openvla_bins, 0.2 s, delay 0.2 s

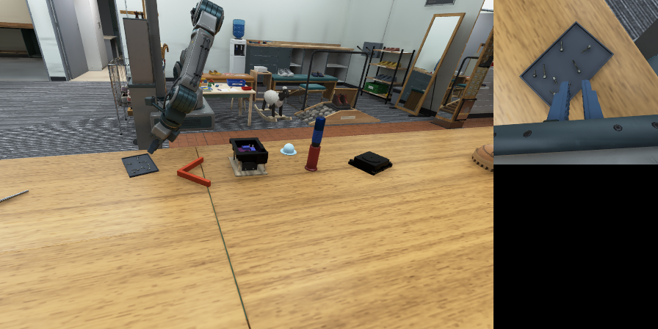R -327 -56 891, -59 64 49, 17 -50 85, 15. Base. Camera 458, 6 -88 -47

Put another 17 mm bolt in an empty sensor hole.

111 139 130 128 123 146 28 128 128 128
